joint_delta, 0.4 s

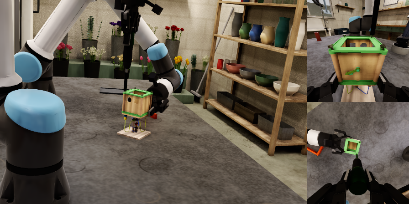R joints 39 -3 95 90 90 -111, 333 -28 325, -4 -3 -100, -50 -86 5, 35. L joints 14 33 104 76 32 25, 398 -10 82, -66 -70 -26, -73 68 1, 74. Camera 67 -1169 439, 30 92 -26, 95 -28 10

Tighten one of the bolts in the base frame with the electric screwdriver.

R501500505506500501490 L500500500500500498491
